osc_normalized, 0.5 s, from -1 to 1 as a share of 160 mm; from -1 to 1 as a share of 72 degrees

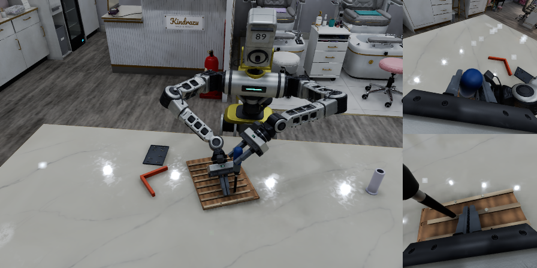R 584 -84 32, 67 30 -68, 40 -92 0, 2. L 579 -64 211, 47 -71 -53, -84 -55 0, 34. Base. Camera 1492 -57 940, -82 -12 -57, -15 99 0

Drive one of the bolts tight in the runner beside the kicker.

[0.000, 0.000, 0.000, 0.000, 0.000, 0.000, 0.89, 0.006, -0.005, -0.026, 0.000, 0.000, 0.000, 1.00, 0.000, 0.000, 0.000]
